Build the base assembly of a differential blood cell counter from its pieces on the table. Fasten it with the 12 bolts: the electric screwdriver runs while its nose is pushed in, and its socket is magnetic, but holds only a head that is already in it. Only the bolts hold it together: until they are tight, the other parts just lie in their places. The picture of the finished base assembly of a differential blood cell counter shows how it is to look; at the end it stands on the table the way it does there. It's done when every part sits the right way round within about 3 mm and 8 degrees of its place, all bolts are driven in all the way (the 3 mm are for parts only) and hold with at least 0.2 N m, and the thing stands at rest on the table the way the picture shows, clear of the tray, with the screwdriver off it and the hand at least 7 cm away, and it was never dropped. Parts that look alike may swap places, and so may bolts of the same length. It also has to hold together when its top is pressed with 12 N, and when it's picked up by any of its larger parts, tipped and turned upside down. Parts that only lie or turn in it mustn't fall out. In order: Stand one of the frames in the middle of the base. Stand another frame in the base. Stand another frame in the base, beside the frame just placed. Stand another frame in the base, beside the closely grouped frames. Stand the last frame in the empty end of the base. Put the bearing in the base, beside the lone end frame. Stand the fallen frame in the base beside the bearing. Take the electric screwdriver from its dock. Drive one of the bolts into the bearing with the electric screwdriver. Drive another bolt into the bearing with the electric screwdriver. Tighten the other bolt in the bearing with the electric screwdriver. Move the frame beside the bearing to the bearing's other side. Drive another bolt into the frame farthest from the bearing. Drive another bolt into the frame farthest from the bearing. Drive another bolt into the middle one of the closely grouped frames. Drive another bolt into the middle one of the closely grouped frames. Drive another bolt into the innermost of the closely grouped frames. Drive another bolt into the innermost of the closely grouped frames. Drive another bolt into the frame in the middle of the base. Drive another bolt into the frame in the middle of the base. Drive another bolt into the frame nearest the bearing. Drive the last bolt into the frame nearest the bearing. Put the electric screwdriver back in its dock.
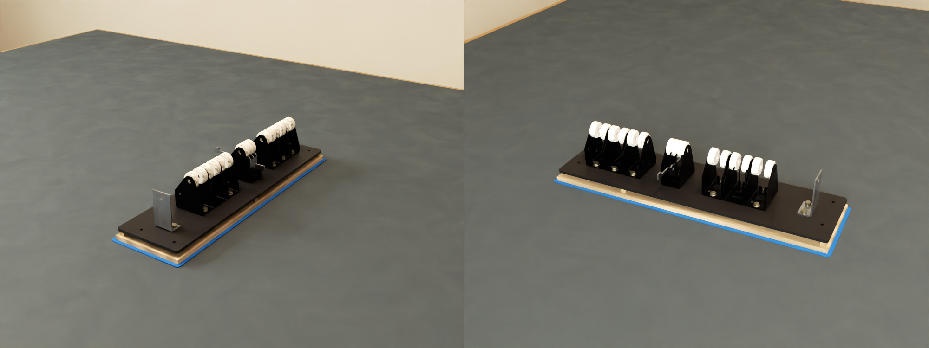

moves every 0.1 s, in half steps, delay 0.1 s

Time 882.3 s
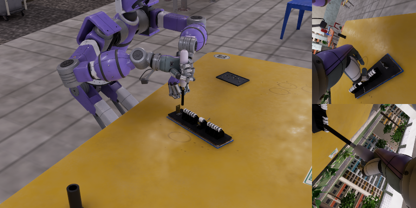C528 R528649581553506416584506554000t535565602i520541565m505540564r490538558e411658616 L522695628531593480577487562004t517468606i518440608m506457574r490460566e544648722

Lt502487493i503514492m500500497r500500497
Lt501491497i501505498m500500497r500500497
Lt500503504i498491505m500500503r500500503
Lt499504504m500500502
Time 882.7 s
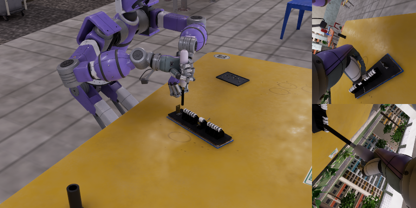C528 R528649581553506416584506554000t535565602i520541565m505540564r490538558e411658616 L522695628531593480577487562000t518461603i520449604m506457570r490460562e544648722

Lm500500502
Lm500500502
hold
hold
hold
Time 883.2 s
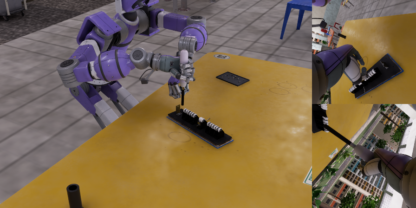C528 R528649581553506416584506554000t535565602i520541565m506540564r490538559e411658616 L522695628531593480577487562001t517465607i519441608m506457575r490460566e544648722

hold
hold
hold
hold
hold
hold
Rm500508495
hold
hold
Rr499503498
hold
hold
hold
hold
hold
Rr500503497
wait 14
Rm499507495
hold
hold
hold
hold
hold
Rm500507495
hold
hold
hold
hold
Rr499503496
hold
hold
Rr500503497
hold
hold
Ri501506493
hold
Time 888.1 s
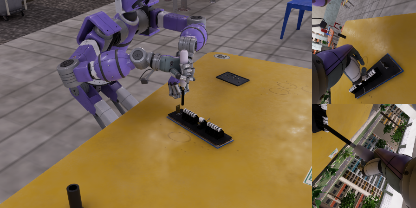C528 R528649581553506416584506554000t535565602i520540565m505540564r490537558e411658616 L522695628531593480577487562001t517465607i519441608m506457575r490460566e544648722

Rm500508495
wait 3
Ri500507494r500504498
R500496500 L502498501
R500484500 L510498512501498502500
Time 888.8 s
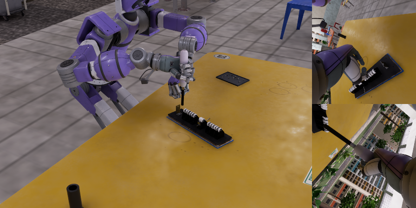C528 R528649581553506416584506554000t535565602i520540564m505540564r490538559e411658616 L522695628531593480577487562001t517465607i519441608m506457575r490460566e544648722

R501478502 L522498527501496504500e520494526
R501484502 L539504545504492505500
R501498502i501507494 L554510560504488507500
R500516500 L562518572507486509500
